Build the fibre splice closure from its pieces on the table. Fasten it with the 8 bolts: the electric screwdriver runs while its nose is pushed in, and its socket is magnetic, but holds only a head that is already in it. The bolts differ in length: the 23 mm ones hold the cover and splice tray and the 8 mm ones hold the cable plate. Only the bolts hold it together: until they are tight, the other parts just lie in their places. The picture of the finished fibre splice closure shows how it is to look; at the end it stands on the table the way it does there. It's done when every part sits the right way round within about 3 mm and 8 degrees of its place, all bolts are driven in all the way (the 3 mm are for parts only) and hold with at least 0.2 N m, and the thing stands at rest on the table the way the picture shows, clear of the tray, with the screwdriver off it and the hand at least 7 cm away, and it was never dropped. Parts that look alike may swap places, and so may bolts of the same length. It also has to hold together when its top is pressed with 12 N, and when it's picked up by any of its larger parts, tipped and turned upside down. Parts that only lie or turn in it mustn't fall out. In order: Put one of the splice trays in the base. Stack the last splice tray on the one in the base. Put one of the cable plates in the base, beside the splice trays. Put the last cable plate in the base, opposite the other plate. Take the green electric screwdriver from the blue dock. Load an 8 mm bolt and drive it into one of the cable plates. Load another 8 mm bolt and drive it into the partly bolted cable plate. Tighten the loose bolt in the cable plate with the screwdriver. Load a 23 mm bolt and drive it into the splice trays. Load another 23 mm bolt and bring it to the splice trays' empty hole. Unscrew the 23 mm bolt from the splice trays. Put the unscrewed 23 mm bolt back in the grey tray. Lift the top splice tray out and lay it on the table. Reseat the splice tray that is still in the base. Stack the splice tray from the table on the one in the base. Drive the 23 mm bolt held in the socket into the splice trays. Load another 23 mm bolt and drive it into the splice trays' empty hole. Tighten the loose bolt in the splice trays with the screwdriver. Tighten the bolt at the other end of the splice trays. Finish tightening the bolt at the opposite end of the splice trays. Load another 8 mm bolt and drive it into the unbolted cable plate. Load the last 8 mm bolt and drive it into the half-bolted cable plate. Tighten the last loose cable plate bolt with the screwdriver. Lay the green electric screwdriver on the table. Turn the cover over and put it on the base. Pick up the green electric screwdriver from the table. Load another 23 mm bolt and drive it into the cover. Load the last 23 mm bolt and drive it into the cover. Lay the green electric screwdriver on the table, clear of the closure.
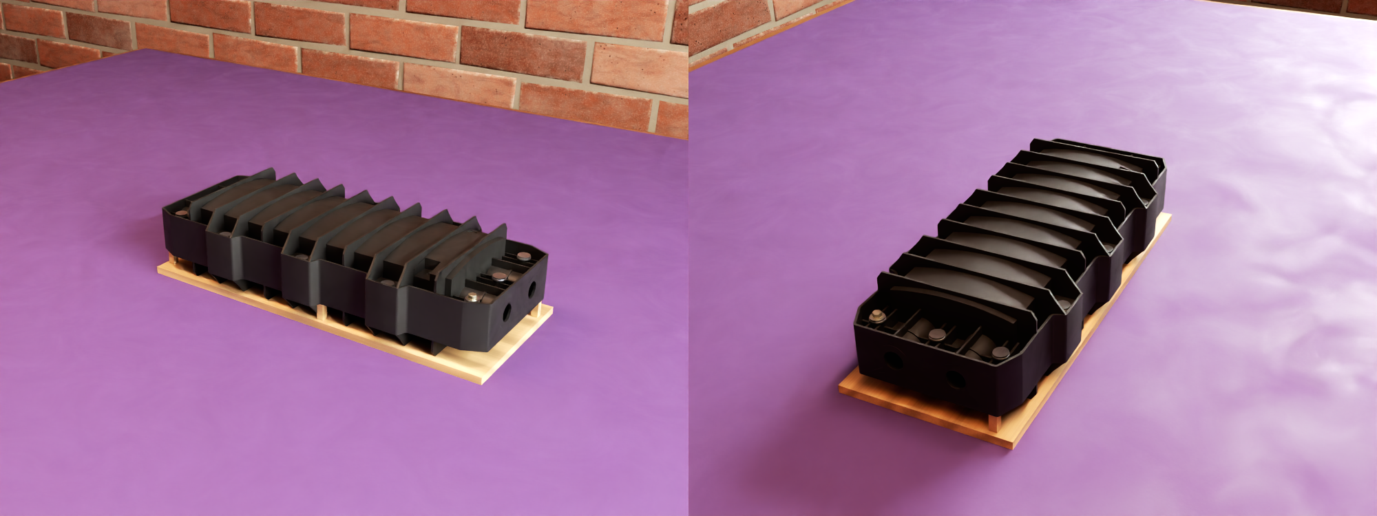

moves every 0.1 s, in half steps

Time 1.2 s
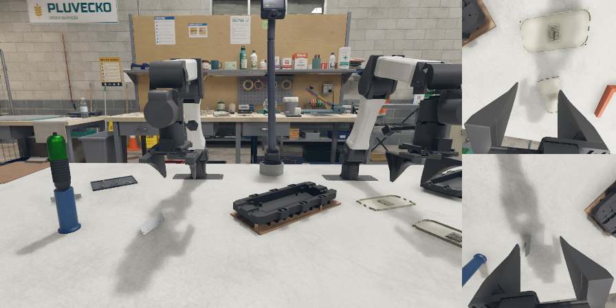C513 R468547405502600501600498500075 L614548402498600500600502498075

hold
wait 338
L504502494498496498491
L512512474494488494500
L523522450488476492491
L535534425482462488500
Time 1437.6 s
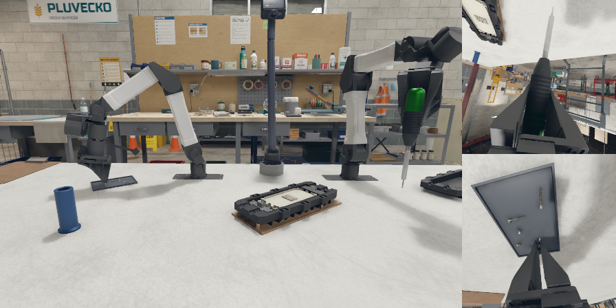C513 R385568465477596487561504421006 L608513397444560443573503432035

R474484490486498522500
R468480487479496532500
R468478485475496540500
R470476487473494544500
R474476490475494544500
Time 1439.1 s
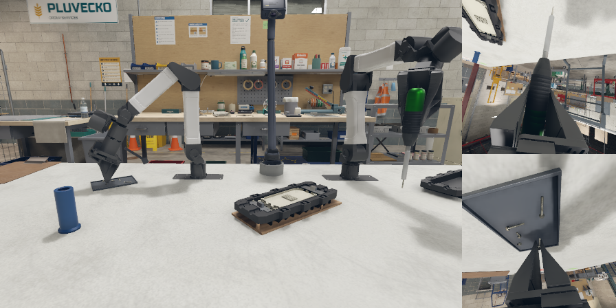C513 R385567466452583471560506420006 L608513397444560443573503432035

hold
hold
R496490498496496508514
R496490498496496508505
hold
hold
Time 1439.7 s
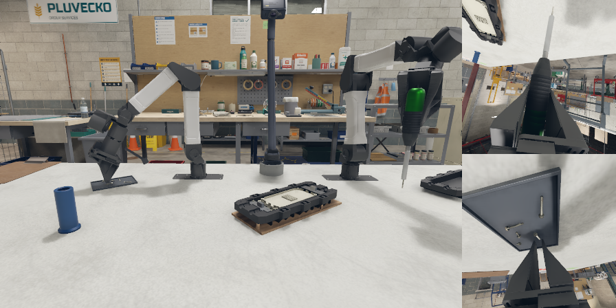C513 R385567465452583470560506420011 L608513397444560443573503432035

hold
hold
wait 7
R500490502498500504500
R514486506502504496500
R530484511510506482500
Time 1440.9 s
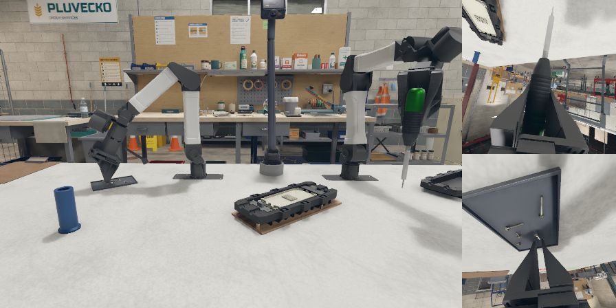C513 R385567465452583471560506420011 L608513397444560443573503432035

R550488519521508462500
R556484521531508447500
R540472517537508441500
R526476508537506439500
R506480500529504455500
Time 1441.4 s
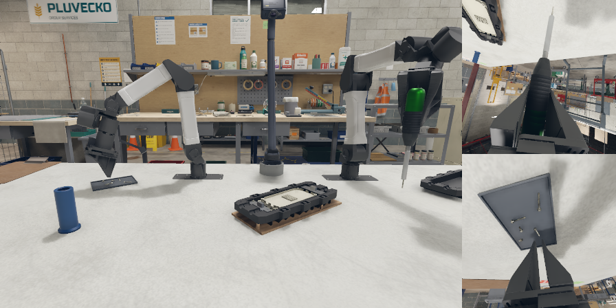C513 R387563466469593482559504419011 L608513397444560443573503432035

R490482494521502470500
R494490496512502482500
hold
hold
R510502504506502492500
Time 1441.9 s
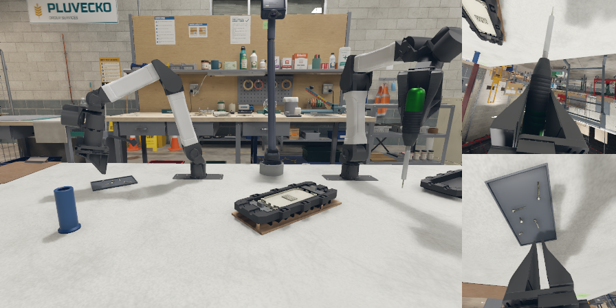C513 R384560464479597488560503420011 L608513397444560443573503432035

hold
hold
hold
hold
hold
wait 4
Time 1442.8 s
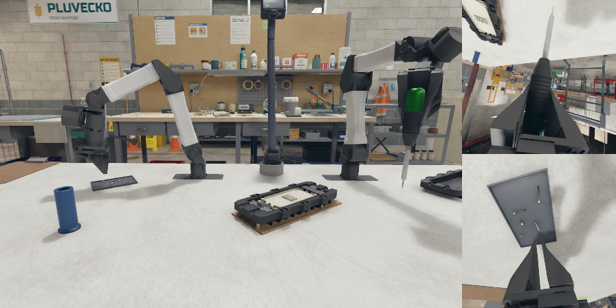C513 R385560465480597488560503420011 L608513397444560443573503432035

hold
hold
hold
hold
hold
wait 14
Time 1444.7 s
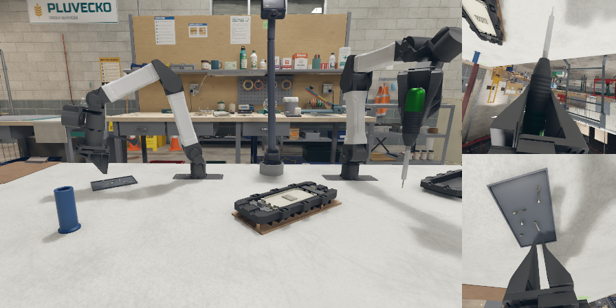C513 R385560465480597488560503420011 L608513397444560443573503432035

hold
R500502500
hold
hold
hold
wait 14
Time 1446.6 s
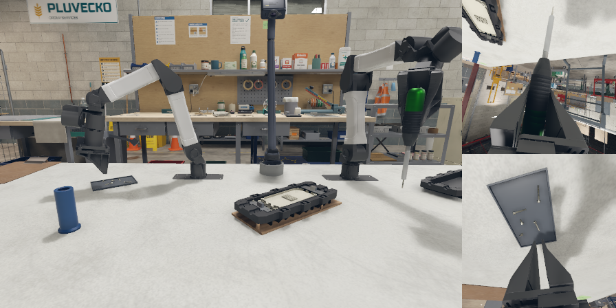C513 R385560464480597488560503420011 L608513397444560443573503432035

hold
hold
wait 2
R506502492502504494511
R516500478498508490500
R529500457496510488511
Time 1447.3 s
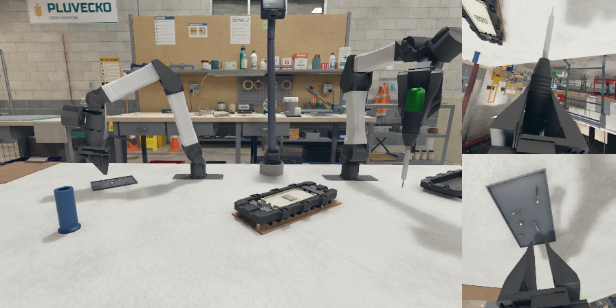C513 R386560464480597488559502419032 L608513397444560443573503432035

R537498429494510486500
R548498405492510484512
R556498385492510482500
R566498375492510482500
R572498371494510480500
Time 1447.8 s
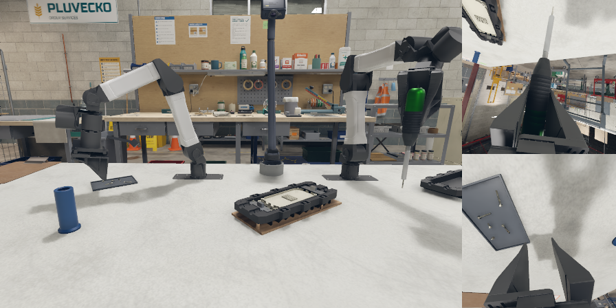C513 R394560446485598485559496419045 L608513397444560443573503432035

R582496373496508480500
R588494378496508480500
R596494386498508480500
R604494392500508480500
R612494398500510478500
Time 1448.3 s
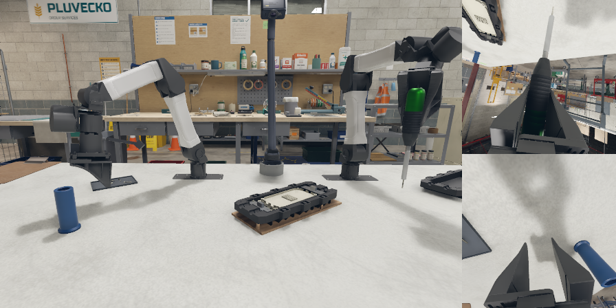C513 R409558424492598482560490420045 L608513397444560443573503432035

R618494404502510480500
R624494414504510480500
R625492422504508480500
R629494428506508480500
R629494432508508480500
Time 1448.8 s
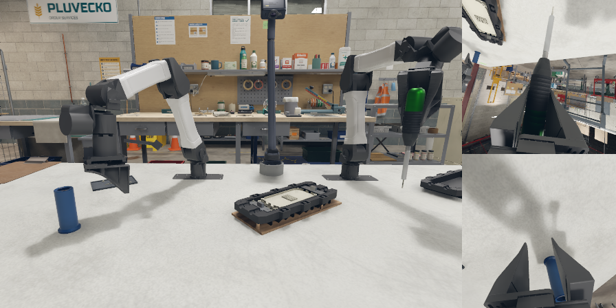C513 R431557408500598483560486421045 L608513397444560443573503432035

R633496436508508482500
R637498440510510482500
R643498449510510484500
R645498457512510484500
R647498467512510486500
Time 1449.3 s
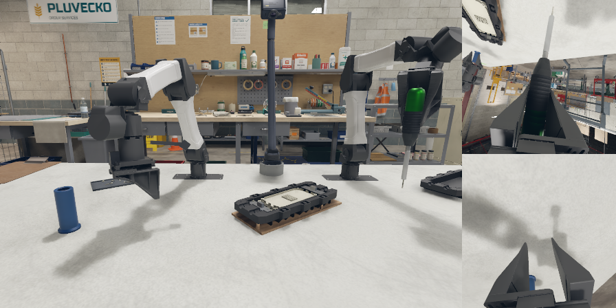C513 R455556398507599485560484421045 L608513397444560443573503432035

R646496475514508486500
R648496483514508486500
R646494489516508488500
R646494497516510488500
R646494507518510490500
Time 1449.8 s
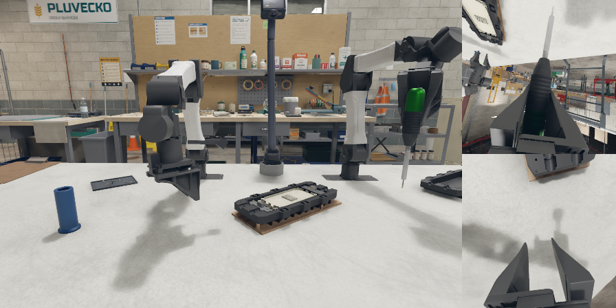C513 R482555394512599490560485422045 L608513397444560443573503432035

R646494517518510492500
R646496523518510492500
R645498531518508494500
R641500537518508494500
R639504545520510496500
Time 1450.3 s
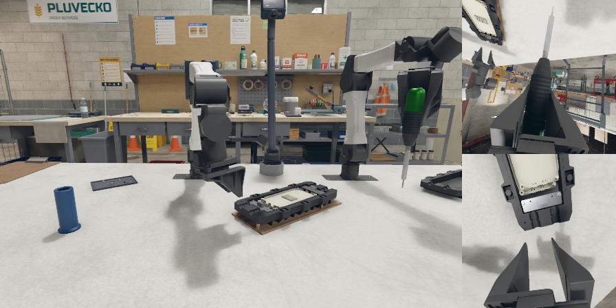C513 R508554398514599496561488422045 L608513397444560443573503432035

R635504552520510498500
R635504558520510498500
R633504564518508500500
R629502568518508500500
R621504570516506500500
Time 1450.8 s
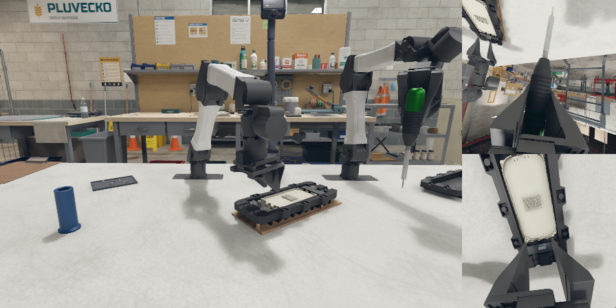C513 R533554409515599502562493422045 L608513397444560443573503432035

R605512564512504500500
R585526554510502500500
R561536539508500500500
R538540525508500500500
R522538512
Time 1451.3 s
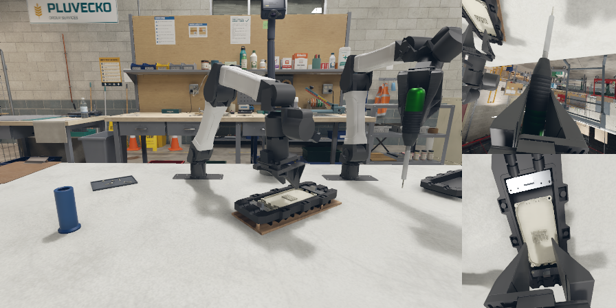C513 R546555418515599505564495423045 L608513397444560443573503432035

hold
hold
hold
hold
hold
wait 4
